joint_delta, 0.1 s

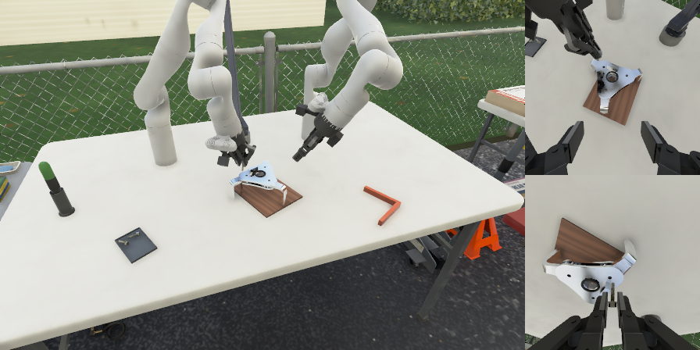R joints 55 37 51 104 -48 75 -20, 388 -85 152, -27 27 -93, -61 -79 -6, 13. L joints 9 41 -7 74 -24 84 -53, 488 85 214, -39 -39 -84, -71 71 0, 76. Camera 1204 -267 679, -78 24 -58, 30 95 0

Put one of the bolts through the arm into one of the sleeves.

R523512508501485497431487 L500499500501500499500500
